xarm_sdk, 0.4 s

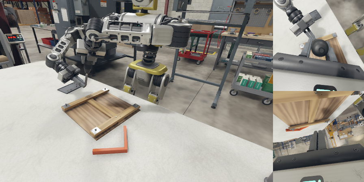R 452 -99 128, -25 81 -52, -97 -25 9, 2. L 449 -36 271, -25 -64 -72, -82 54 -20, 36. Base. Camera 857 522 481, -73 -49 -48, -58 82 4
right.set_servo_cartesian([452.0, -98.8, 128.3, 170.7, 57.9, -83.5])
right.set_gripper_position(12)
left.set_servo_cartesian([448.6, -36.4, 271.2, -164.9, -41.3, -133.5])
left.set_gripper_position(276)
base.move(0.0, 0.0, 0.0)

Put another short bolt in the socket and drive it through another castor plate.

right.set_servo_cartesian([451.6, -98.7, 128.6, 170.7, 57.9, -83.5])
right.set_gripper_position(0)
left.set_servo_cartesian([449.4, -37.2, 272.2, -174.8, -45.2, -103.5])
left.set_gripper_position(199)
base.move(-0.2, 0.0, 0.0)
